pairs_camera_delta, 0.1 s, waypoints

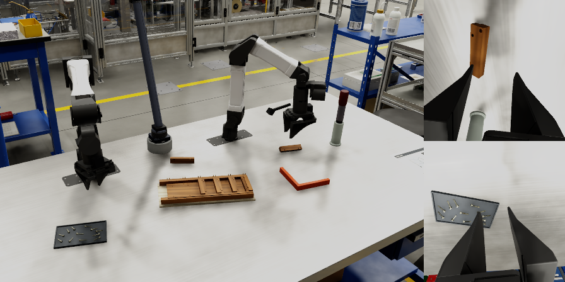R -367 133 1344, 9 93 35, 78 -29 56, 36. L 311 -34 1772, 4 88 48, -21 -46 86, 56. Camera 873, 2 -88 -48

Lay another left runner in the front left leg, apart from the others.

R: position x=+0 y=+0 z=+1 rotation rx=-0.2 ry=+0.6 rz=-0.6 | L: position x=+24 y=+23 z=-1 rotation rx=+0.5 ry=+3.4 rz=-10.6 grip=-4
